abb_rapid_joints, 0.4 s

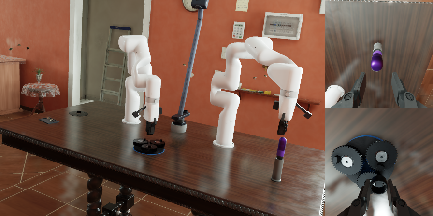R joints 18 12 28 125 -8 44 88, 394 8 105, 0 0 -100, -60 -80 0, 33. L joints 12 2 -60 112 2 67 -138, 384 683 252, 0 -1 -100, 100 3 0, 52. Camera 1949 877 649, -86 -45 -23, -48 88 9
T_ROB_R: MoveAbsJ [18.2,12.4,27.9,125.2,-8.2,44.3,87.8], vmax, fine, tool0;
T_ROB_R: g_MoveTo 33.4;
T_ROB_L: MoveAbsJ [11.6,1.9,-59.9,111.7,1.9,67.4,-137.8], vmax, fine, tool0;
T_ROB_L: g_MoveTo 51.8;

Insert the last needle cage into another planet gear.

T_ROB_R: MoveAbsJ [23.1,18.1,27.2,121.2,-11.7,42.9,97.8], vmax, fine, tool0;
T_ROB_R: g_MoveTo 0.0;
T_ROB_L: MoveAbsJ [11.5,2.0,-59.9,111.7,2.0,67.4,-137.8], vmax, fine, tool0;
